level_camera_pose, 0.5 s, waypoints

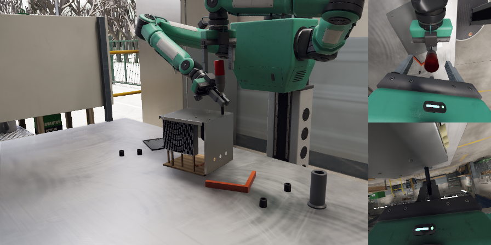R 131 205 1123, 51 50 -70, 82 -5 57, 10. L 114 85 1131, 0 100 1, 93 0 38, 86. Camera 438, -1 24 97, 100 3 0
R533551531551550430582495557010 L529521533500600501593500538086

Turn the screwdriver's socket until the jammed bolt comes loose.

R533552531572551452558495582000
